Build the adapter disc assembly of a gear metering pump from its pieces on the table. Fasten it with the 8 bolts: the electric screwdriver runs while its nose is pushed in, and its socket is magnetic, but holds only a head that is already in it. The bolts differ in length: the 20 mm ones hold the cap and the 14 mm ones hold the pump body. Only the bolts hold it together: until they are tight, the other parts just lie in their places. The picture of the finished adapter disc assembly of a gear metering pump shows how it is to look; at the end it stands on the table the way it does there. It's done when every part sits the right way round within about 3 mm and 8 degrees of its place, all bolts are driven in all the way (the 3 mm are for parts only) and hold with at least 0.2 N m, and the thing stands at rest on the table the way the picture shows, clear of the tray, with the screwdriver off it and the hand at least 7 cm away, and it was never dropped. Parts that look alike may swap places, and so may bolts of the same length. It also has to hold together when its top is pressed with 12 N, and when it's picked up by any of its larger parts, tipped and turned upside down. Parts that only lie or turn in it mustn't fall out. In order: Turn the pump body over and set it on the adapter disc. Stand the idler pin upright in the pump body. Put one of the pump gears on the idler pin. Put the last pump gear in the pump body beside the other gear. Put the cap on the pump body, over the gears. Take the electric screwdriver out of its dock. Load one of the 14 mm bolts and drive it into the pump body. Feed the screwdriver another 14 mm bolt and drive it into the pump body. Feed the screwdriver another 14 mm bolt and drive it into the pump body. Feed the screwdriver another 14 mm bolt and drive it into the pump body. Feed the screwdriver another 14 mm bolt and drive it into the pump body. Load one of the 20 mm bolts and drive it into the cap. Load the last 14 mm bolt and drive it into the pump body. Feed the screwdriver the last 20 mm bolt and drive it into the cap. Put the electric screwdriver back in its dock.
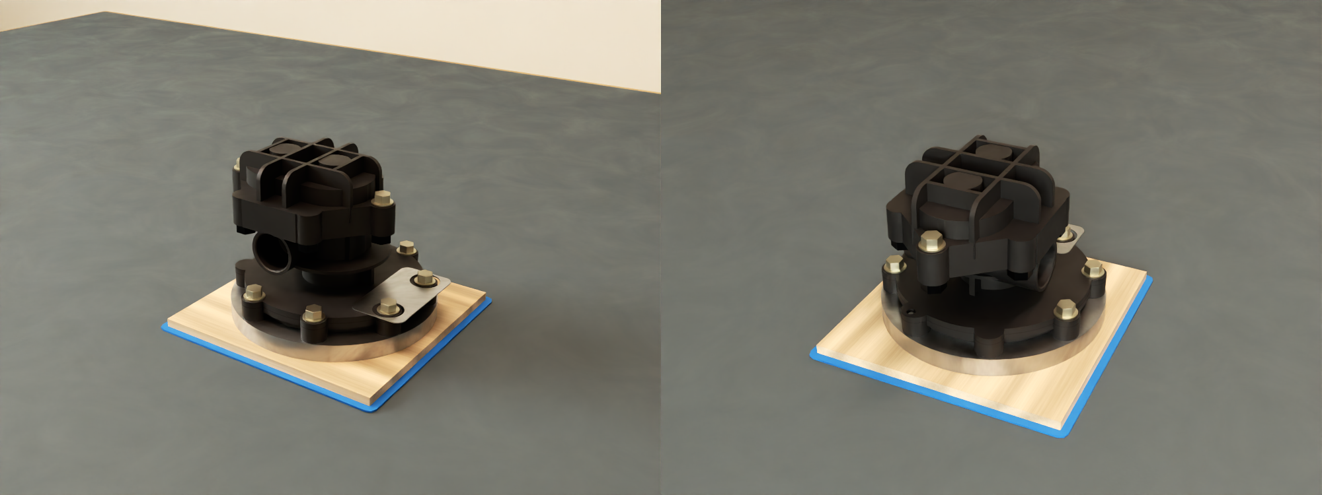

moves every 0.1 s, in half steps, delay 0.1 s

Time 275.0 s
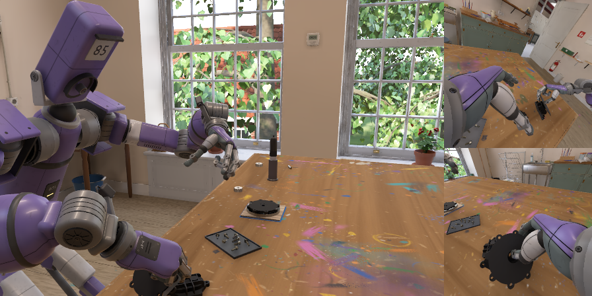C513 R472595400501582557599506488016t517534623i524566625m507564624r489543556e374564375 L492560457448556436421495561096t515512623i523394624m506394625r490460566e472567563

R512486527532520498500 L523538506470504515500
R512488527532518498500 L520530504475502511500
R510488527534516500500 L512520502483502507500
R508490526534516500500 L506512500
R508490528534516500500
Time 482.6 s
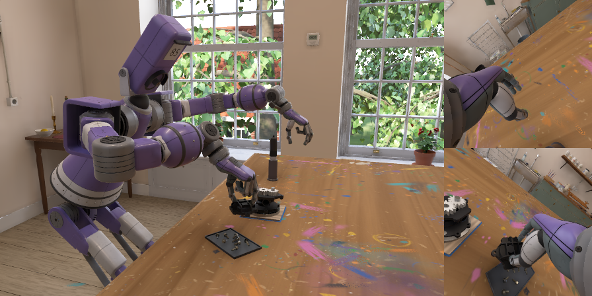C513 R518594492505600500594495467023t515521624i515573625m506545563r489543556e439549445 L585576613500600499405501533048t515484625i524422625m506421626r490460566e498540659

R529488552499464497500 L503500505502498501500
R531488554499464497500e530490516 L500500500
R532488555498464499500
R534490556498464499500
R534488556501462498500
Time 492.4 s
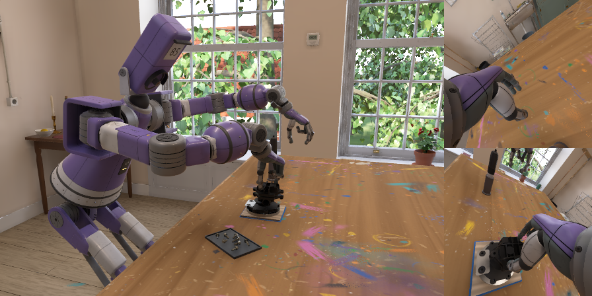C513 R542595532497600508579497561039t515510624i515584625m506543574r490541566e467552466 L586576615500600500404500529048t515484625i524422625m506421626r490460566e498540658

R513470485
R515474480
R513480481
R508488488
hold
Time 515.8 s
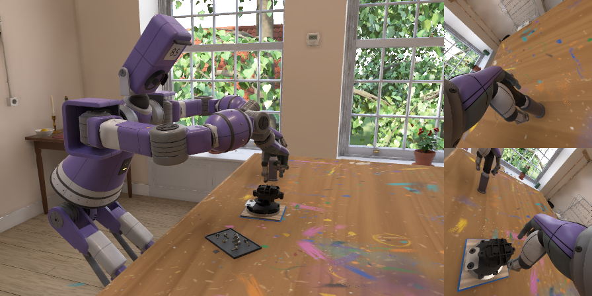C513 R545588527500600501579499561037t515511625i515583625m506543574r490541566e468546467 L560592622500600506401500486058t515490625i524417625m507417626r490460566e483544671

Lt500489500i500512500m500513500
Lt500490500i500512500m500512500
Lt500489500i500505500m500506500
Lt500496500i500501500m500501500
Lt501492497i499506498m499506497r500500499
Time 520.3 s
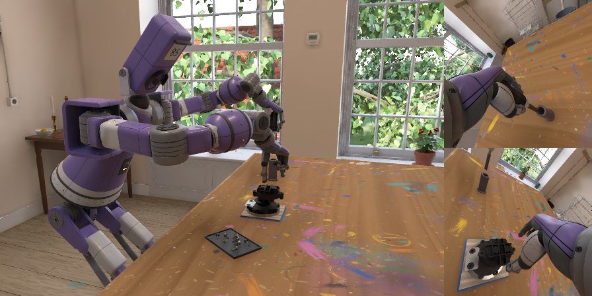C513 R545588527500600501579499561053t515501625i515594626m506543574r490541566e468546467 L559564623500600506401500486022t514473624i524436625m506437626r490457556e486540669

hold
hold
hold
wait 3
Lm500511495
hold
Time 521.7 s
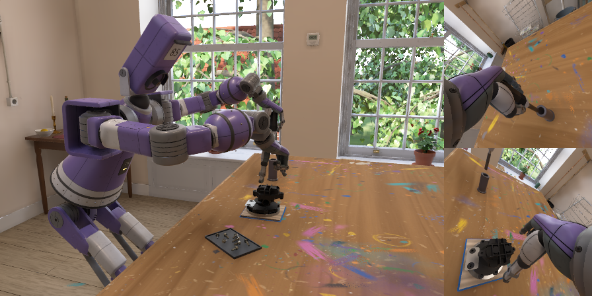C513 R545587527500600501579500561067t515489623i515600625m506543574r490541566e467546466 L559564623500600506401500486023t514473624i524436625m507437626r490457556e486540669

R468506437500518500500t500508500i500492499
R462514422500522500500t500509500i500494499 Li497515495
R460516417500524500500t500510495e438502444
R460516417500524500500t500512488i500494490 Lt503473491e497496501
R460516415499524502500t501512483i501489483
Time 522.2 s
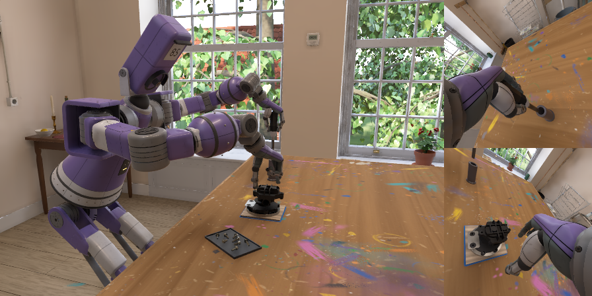C513 R536589510501600501588499547048t515503624i515590626m506543574r490541566e455546454 L559565623500600506401500486023t516474624i524435626m507437626r490457556e486540669

R462514416500524500500t501510486i501490483
R463518414499526502500t501511493i501491491 Lm499512495
R464514417500524500500t501511497i501490497
R462516418500524500500t501512500i501489500
R461514420500524500500t501508500i502488500
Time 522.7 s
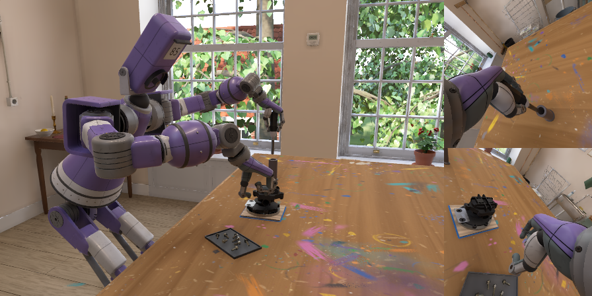C513 R526593487501600500597499525022t517522607i517573608m506543574r490541566e437547443 L559565623500600506401500486023t515473624i524435626m506437626r490457556e486539669

R459512419499524502500i501489500
R460512422499522502500t500502500i500495500
R466512430500520500500t500505500i500496500
R472510444500516500500t500502499i501497499e461494491 Lt503473491
R480508460500512500500t501505496i502489495m500500498r500500499
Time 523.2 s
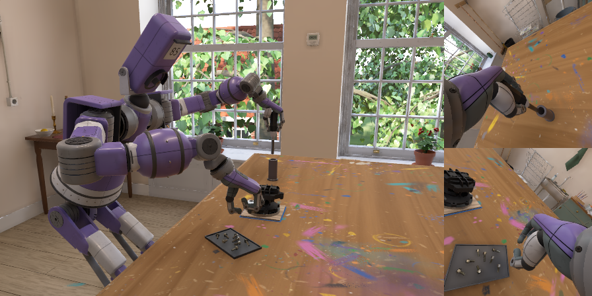C513 R516596466501600500600499504006t517531607i518561608m506543574r490541566e420549439 L559564623500600506401500486023t515473624i524435626m506437626r490457556e486539669

R490504478t502513492i504483490m500500497r500500497 Lt502473491
R496502492499502502500t502517490i503483489m500500497
Rt499497503i498508504m500500502r500499501
Rt499498502m500500502
Rt499497503m500500502r500500503
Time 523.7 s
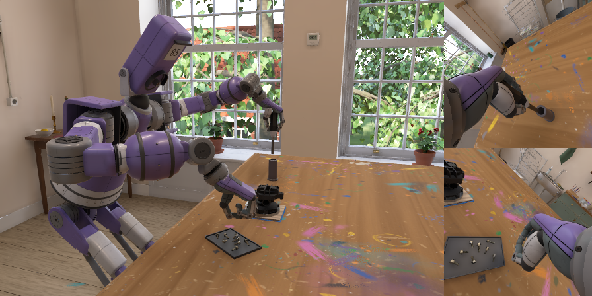C513 R513598460500600500600500498000t518539603i520550604m507543572r490540563e417548438 L559564623500600506401500486022t514473624i524435626m506437626r490457556e486540669

Rm500500501
Ri500501501
Lt504473491
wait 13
Lm500511495
hold
hold
Li498516494
hold
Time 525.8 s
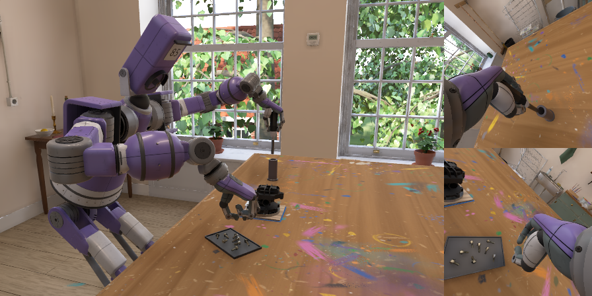C513 R513598460500600500600500498000t517536606i519558608m507543574r490540566e417548438 L559564623500600506401500486022t514473624i524435626m506437626r490457556e486540669

hold
hold
Lt504472490
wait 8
Lt505472490
hold
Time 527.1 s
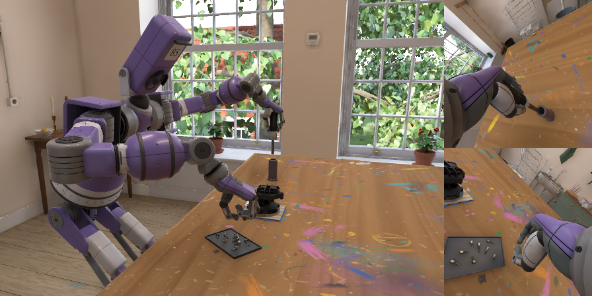C513 R513598460500600500600500498000t517536606i519558608m507543574r490540566e417548438 L559564623500600506401500486022t514473624i524436625m506437626r490457556e486540669

hold
hold
hold
Li497516494
hold
hold
hold
hold
Lt504471490
hold
hold
hold
hold
hold
hold
hold
Li497517494
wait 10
Lt505471490
hold
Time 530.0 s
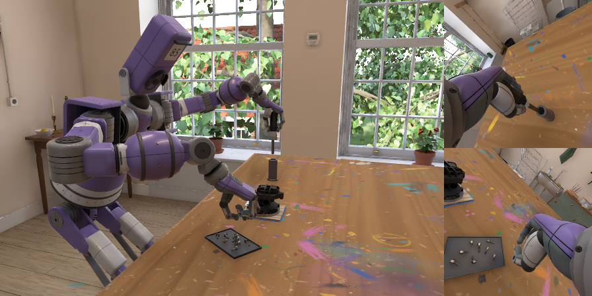C513 R513598460500600500600500498000t517536606i519558608m507543574r490540566e417548438 L559564623500600506401500486022t515473624i524436625m506437625r490457556e486540669

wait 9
Lt504471490
hold
Lm500511496
hold
hold
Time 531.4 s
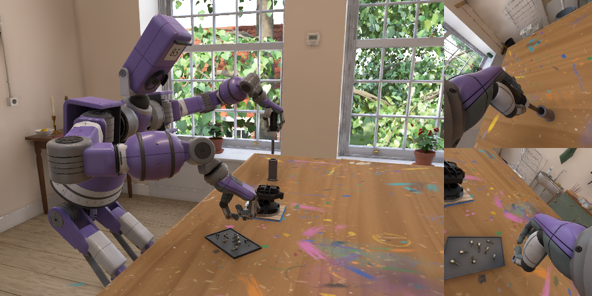C513 R513598460500600500600500498000t517536606i519558608m507543574r490540566e417548438 L559564623500600506401500486022t515474624i524436625m506437626r490457556e486540669

Lt504472490
hold
Lt504473490i497516494
Lt504473491m499510496
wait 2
Lt504472490m500511495
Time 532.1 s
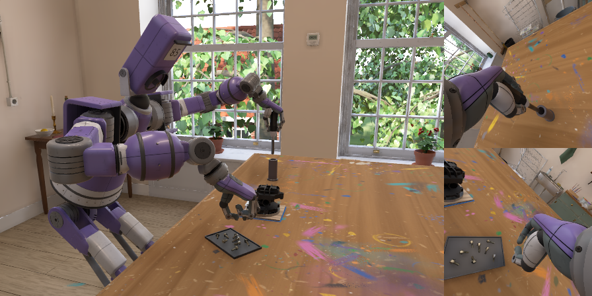C513 R513598460500600500600500498000t517536606i519558608m507543574r490540566e417548438 L559564623500600506401500486023t515473624i524435625m506437626r490457556e486540669

hold
hold
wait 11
R498502499500502500500
R496506501500510500500
R493510502500518500500 Lt503472490
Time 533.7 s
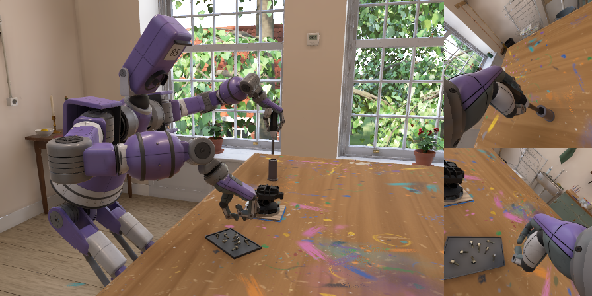C513 R513598460500600500600500498000t517536606i519558608m507543574r490540566e417548438 L559564623500600506401500486022t515473624i523436625m507437626r490457556e486540669

R489514501501524498500
R487518500500530500500
R487522502500534500500
R487522502500534500500
R487522502500534500500 Lt504471490
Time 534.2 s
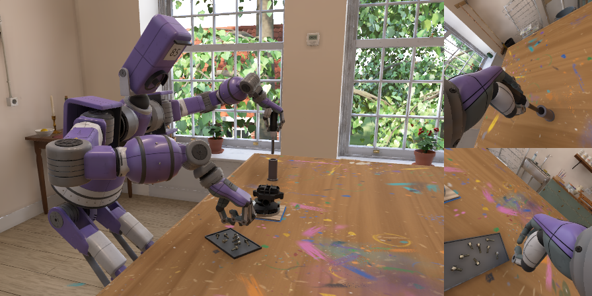C513 R510602461501600501597499474000t517536606i519558608m507543574r490540566e416550438 L559564623500600506401500486022t514473624i523436625m507437626r490457556e486540669

R487520502500534500500
R487520502500536500500
R487522502500536500500e518506504
R487522502497534501500
R487520502497534501500
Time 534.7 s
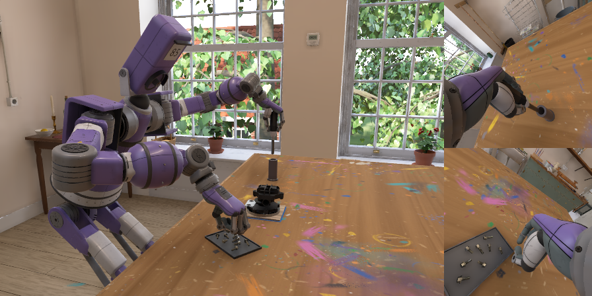C513 R506608461501600501583500444000t517536606i519558608m507543574r490540566e418552438 L559564623500600506401500486022t514473624i523436625m507437626r490457556e486540669

R487520502500532500500
R489518501500528500500
R489514501500524500500
R494510500500516500500 Lm499512495
hold
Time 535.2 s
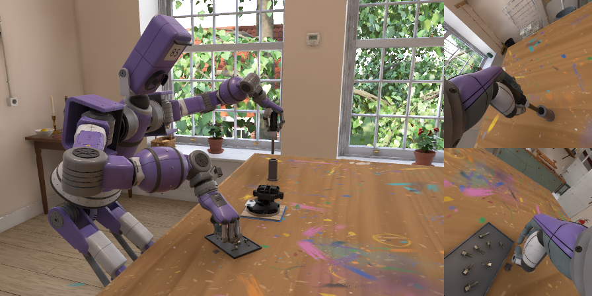C513 R503613462501600500564499423000t517536606i519558608m507543574r490540566e423556440 L559564623500600506401500486022t514473624i523436625m507437626r490457556e486540669

R498502499499502502500
hold
Li498517494
hold
hold
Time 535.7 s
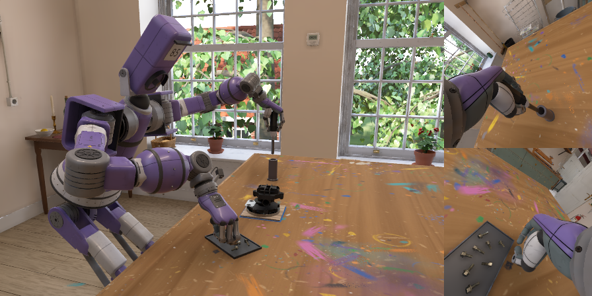C513 R503613462500600500561500421000t517536606i519558608m507543574r490540566e424556440 L559564623500600506401500486022t514473624i524436625m506437626r490457556e486540669

hold
Lt505472490
hold
Lm500511495
hold
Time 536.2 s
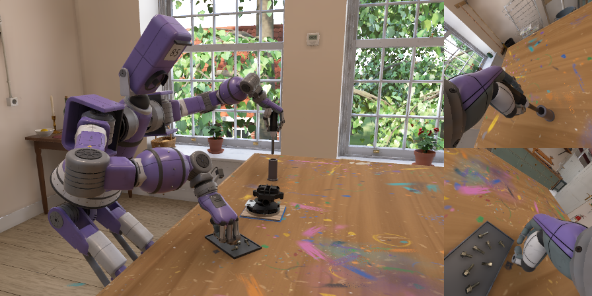C513 R503613462500600500561500421000t517536606i519558608m507543574r490540566e424556440 L559564623500600506401500486022t514473624i524436625m506437626r490457556e486540669

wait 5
Lt505473491m499511496
hold
hold
hold
hold
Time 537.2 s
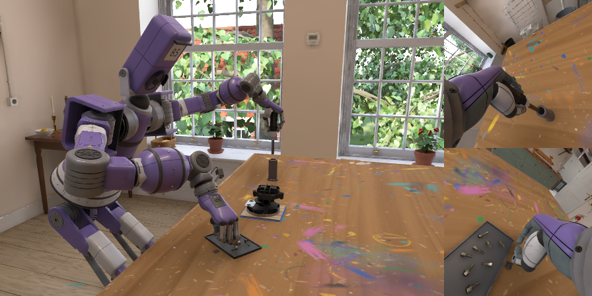C513 R503613462500600500561500421000t517536606i519558608m507543574r490540566e424556440 L559564623500600506401500486022t515474624i525436625m506437626r490457556e486540669

Lm500510496
Lt503474491i496516494
hold
hold
Lt503472491
Lt503472490
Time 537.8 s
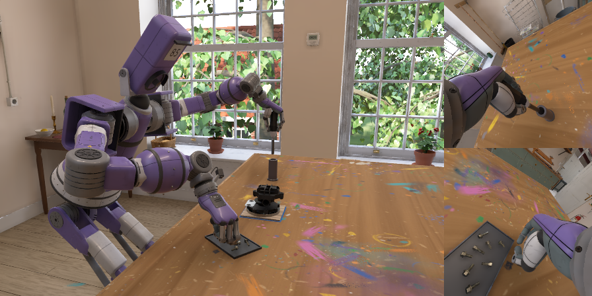C513 R503613462500600500561500421000t517536606i519558608m507543574r490540566e424556440 L559564623500600506401500486023t515474624i523435625m506437626r490457556e486540669

Lt503471490
Lm500511495
hold
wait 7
Lt502471490
hold
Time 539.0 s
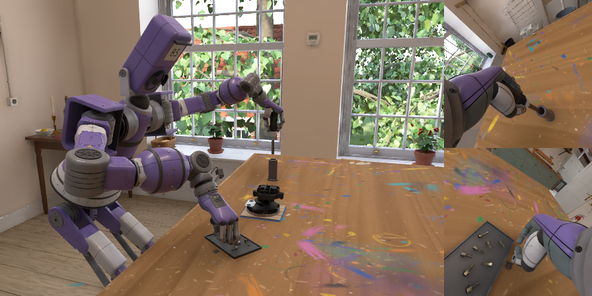C513 R503613462500600500561500421000t517536606i519558608m507543574r490540566e424556440 L559564623500600506401500486023t515474624i523435625m507437626r490457556e486540669

hold
Li499516494
hold
Lm499512495
Lt505471490
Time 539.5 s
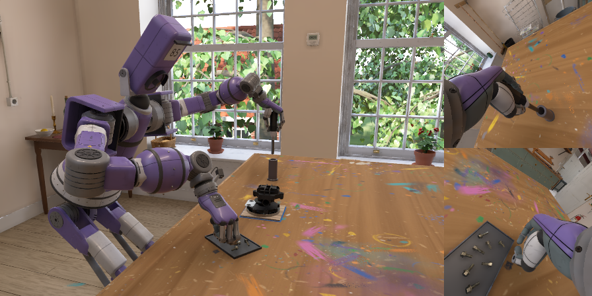C513 R503613462500600500561500421000t517536606i519558608m507543574r490540566e424556440 L559564623500600506401500486022t513473624i524436625m507437626r490457556e486540669

hold
hold
hold
Lt505472490
hold
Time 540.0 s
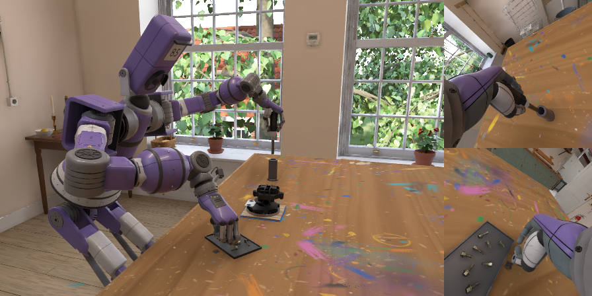C513 R503613462500600500561500421000t517536606i519558608m507543574r490540566e424556440 L559564623500600506401500486022t514473624i524436625m506437626r490457556e486540669

hold
R503504503500504500500
R510512508500512500500
R515518511500516500500
R518520516500520500500 Lt505472490
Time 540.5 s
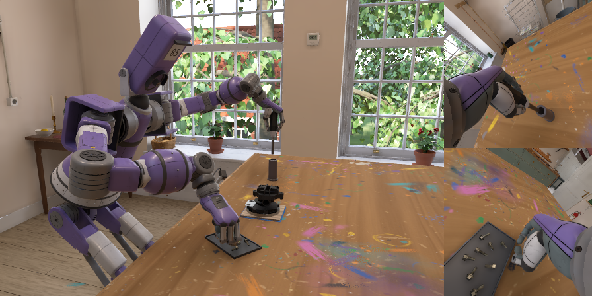C513 R504615463500600500557500418000t517536606i519558608m507543574r490540566e426557441 L559564623500600506401500486022t514473624i524436625m506437626r490457556e486540669

R518520516500520500500
R511520510500512500500
R505518504500506500500e513502506
R502516501
R501512503
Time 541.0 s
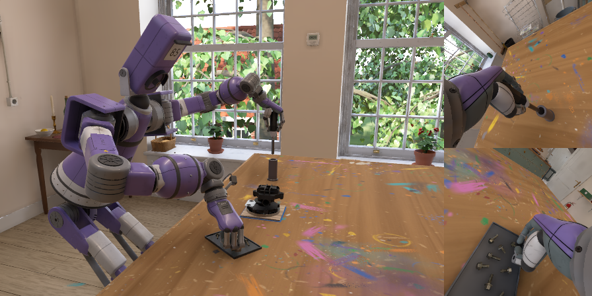C513 R507620465500600500546500411000t517536606i519558608m507543574r490540566e434561444 L559564623500600506401501486022t514473624i524436625m506437626r490457556e486540669

Lt505471490
R501502504
R502502507
R502502507
R501502503
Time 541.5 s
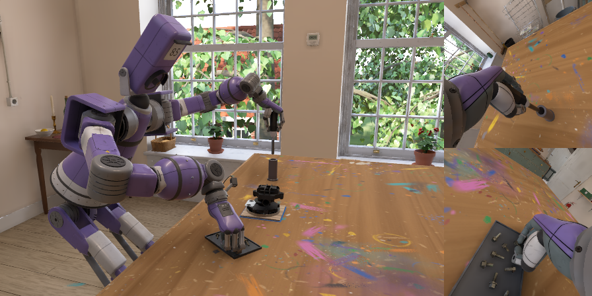C513 R508622467500600500547500411000t517536606i519558608m507543574r490540566e435561445 L559564623500600506401500486022t515473624i524436625m506437626r490457556e486540669

R501502498
Li497517494
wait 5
R500502500
Lt505472490i497516494
R500504500i499500500
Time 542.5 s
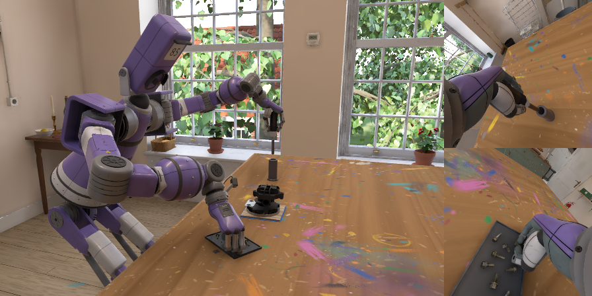C513 R508622466500600500546500411000t517536606i519558608m507543574r490540566e435562445 L559564623500600506401500486022t515473624i524436625m506437626r490457556e486540669

Rt500501500i500499500
Rt500503499i500497499m500500499r500500498
Rt501506498i501495498m500500497r500500497
Rt501505497 Lt503471490
Rt501504498m500500497r500500497 Lm500511496
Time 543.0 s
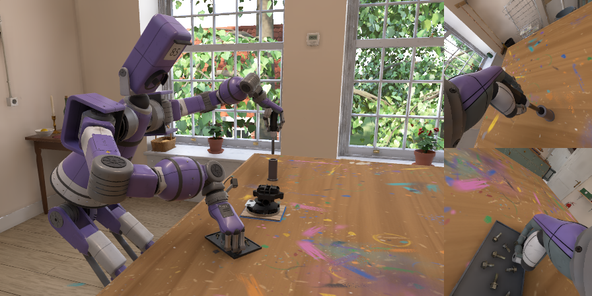C513 R508623466500600500546500411000t518539605i519555606m507543572r490541564e435562445 L559564623500600506401500486022t516474624i524436625m506437626r490457556e486540669

Ri500496499m500500497r500500497
Rt500503499m500500497
Ri501496498m500500497r500500497 Lt504472490m499511495
R498504499t500504499i501495498m500500497
Rm500500497r500501497 Lt504473490
